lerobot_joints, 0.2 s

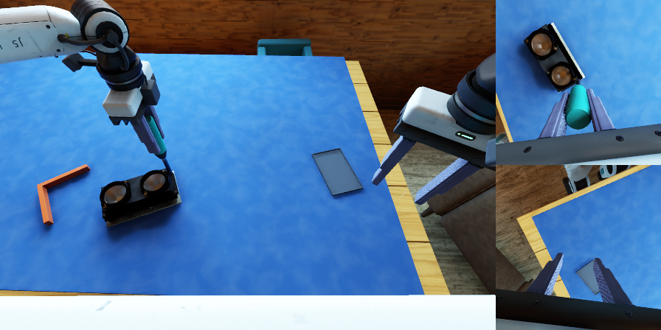R joints 70 64 -60 130 -89 105 -84, 340 -260 246, 0 0 -100, 53 85 0, 60. L joints 94 40 -104 91 -87 79 138, 502 215 170, -1 0 -100, 100 -2 -1, 33. Torso joints 408. Base. Head 0 56. Camera 141 0 604, 56 0 -83, 0 -100 0
{"right_j1.pos": 69.8, "right_j2.pos": 64.0, "right_j3.pos": -60.1, "right_j4.pos": 130.1, "right_j5.pos": -89.1, "right_j6.pos": 104.8, "right_j7.pos": -84.3, "right_grip.pos": 47, "left_j1.pos": 94.3, "left_j2.pos": 39.9, "left_j3.pos": -104.0, "left_j4.pos": 90.6, "left_j5.pos": -86.7, "left_j6.pos": 79.0, "left_j7.pos": 138.3, "left_grip.pos": 26, "t1.pos": 407.6, "forward.pos": 0.0, "left.pos": 0.0, "turn_left.pos": 0.0, "pan.pos": -0.1, "tilt.pos": 56.0}

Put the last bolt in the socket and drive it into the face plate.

{"right_j1.pos": 69.8, "right_j2.pos": 64.0, "right_j3.pos": -60.1, "right_j4.pos": 130.1, "right_j5.pos": -89.1, "right_j6.pos": 104.7, "right_j7.pos": -84.3, "right_grip.pos": 47, "left_j1.pos": 94.3, "left_j2.pos": 40.2, "left_j3.pos": -104.0, "left_j4.pos": 91.2, "left_j5.pos": -87.0, "left_j6.pos": 78.8, "left_j7.pos": 138.6, "left_grip.pos": 0, "t1.pos": 407.7, "forward.pos": 0.0, "left.pos": 0.1, "turn_left.pos": 0.0, "pan.pos": -0.1, "tilt.pos": 55.9}
